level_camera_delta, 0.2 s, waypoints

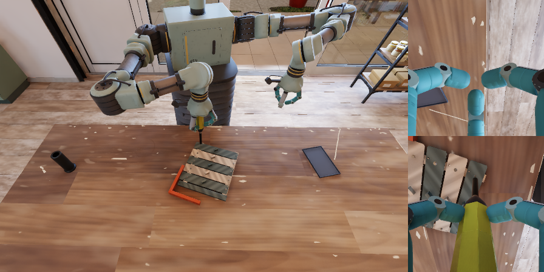R -20 593 535, -1 100 0, 52 0 85, 25, tips 0 -21 132, 17 10 133, -17 10 133. L 337 572 640, 0 100 -1, -45 0 90, 15, tips 0 15 133, 14 -8 133, -14 -8 133. Base. Camera 748, -1 78 63, 100 1 0

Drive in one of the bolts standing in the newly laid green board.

R499503499500500500486t500509495i488492491m511493492 L500500500500500500499t500500500i500500500m500500500 B500500500
